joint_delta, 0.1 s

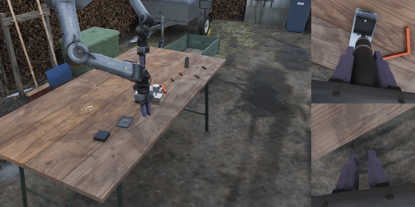R joints 9 31 -33 78 -43 -59 118, 412 -293 182, 12 -12 -98, 71 70 0, 20. L joints 57 41 -98 99 -63 -29 132, 362 201 280, 0 0 -100, 18 98 0, 33. Torso joints 759. Base. Camera 484 -1617 975, -2 88 -48, 100 2 0

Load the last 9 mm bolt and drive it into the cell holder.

R500500500500500500500500 L495498498494508498494467 B500500500
